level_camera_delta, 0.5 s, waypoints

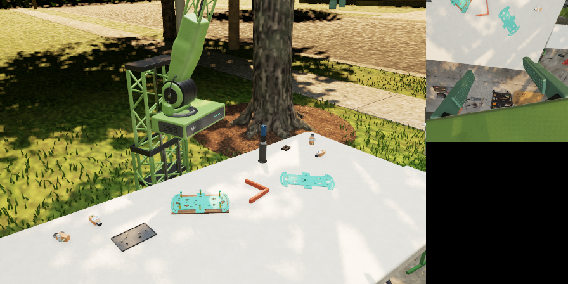R 429 76 1304, 0 100 -1, 55 1 83, 104. Base. Camera 1641, -1 41 91, 100 2 0

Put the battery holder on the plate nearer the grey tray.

R499499501500500500500 B456391630
